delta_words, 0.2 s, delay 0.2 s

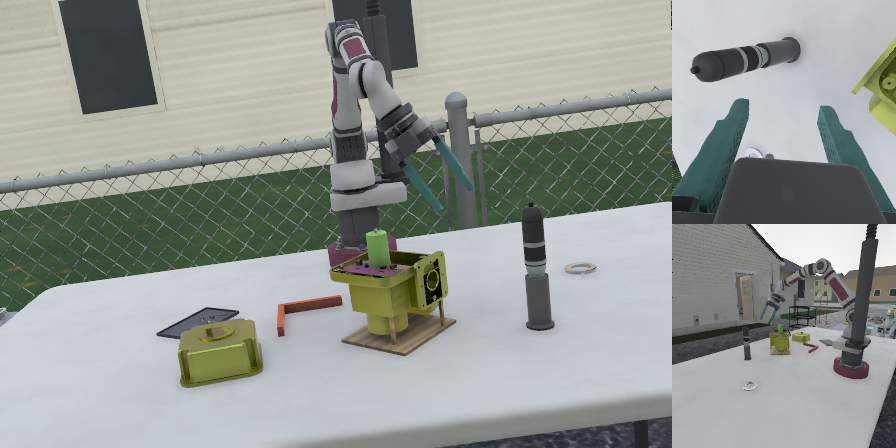R 166 257 1200, 48 86 -15, -82 51 26, 55. Camera 1258, -3 23 97, 99 14 0

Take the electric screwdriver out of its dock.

R right 57 down 13 near 6 tipnear 13 ccw 21 tipleft 16
